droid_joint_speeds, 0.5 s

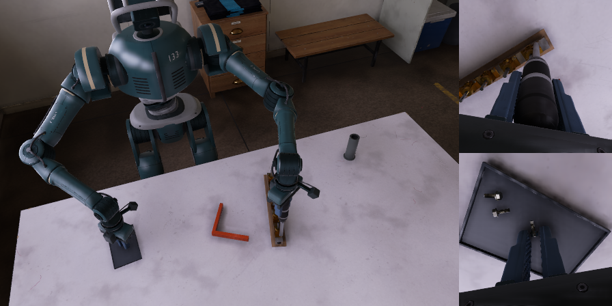R joints 54 46 -79 88 -114 74 85, 463 -260 18, 1 0 -100, 68 73 1, 13. L joints 78 28 -73 51 -104 93 -129, 609 265 188, -3 -1 -100, 51 -86 0, 33. Torso joints 431. Base. Camera 1198 -37 1123, -67 17 -72, 29 96 -5

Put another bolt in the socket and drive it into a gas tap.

[0.01, 0.03, 0.01, 0.15, -0.01, 0.07, 0.11, 0.89, 0.00, 0.00, 0.00, 0.00, 0.00, 0.00, 0.00, 1.00, 0.000, 0.000, 0.000, 0.000]
